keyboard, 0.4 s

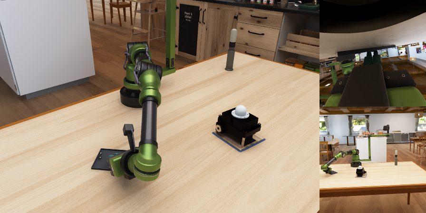R -137 532 645, -49 50 71, -82 0 -57, 7. Camera 553, 0 48 88, 100 0 0

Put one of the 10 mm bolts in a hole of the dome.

> d1 r7 w1 x3
